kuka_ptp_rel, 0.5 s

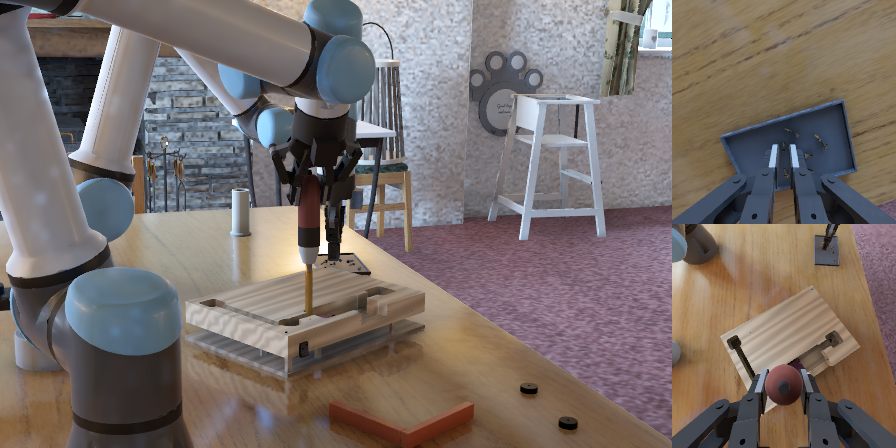R joints 17 -15 124 120 64 -66, 371 -73 251, 4 47 -88, 100 -7 1, 33. L joints -11 17 121 138 90 144, 564 382 40, -1 0 -100, 42 91 -1, 11. Camera -56 -1439 525, 32 92 -22, 95 -32 2

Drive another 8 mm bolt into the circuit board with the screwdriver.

R: PTP_REL {A1 -0.05, A2 -0.89, A3 -2.64, A4 -3.56, A5 -0.01, A6 -0.06}
R: GRIP(22.9)
